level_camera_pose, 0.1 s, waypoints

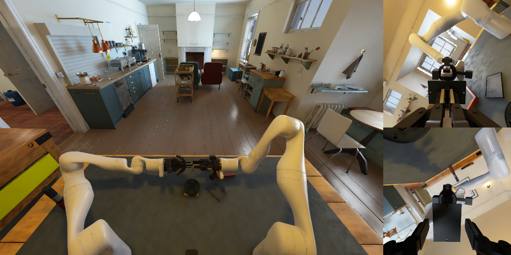R 25 627 503, -100 0 1, 0 -51 -86, 65. L -21 628 502, 100 -1 0, 1 86 -51, 7. Camera 843, 0 58 82, 100 0 0
R506657376400500501500449414065 L495657376600499500501586449007

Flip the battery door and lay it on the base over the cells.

R519657376400500501499450414065 L492658375600504499496587450000
